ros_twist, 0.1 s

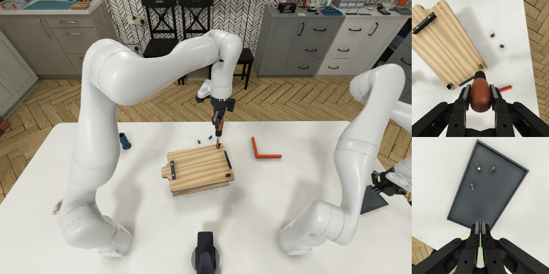R 251 -757 805, 0 0 -100, 74 67 0, 2. L 452 -60 1028, 1 -1 -100, 94 -35 1, 34. Camera -84 -1 1581, 63 -1 -77, -1 -100 0

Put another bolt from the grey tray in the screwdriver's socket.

right_twist: {linear: {x: 0.000, y: 0.000, z: 0.000}, angular: {x: 0.00, y: 0.00, z: 0.00}}
right_gripper: {position: 0.000}
left_twist: {linear: {x: 0.000, y: 0.000, z: 0.000}, angular: {x: 0.00, y: 0.00, z: 0.00}}
left_gripper: {position: 0.000}
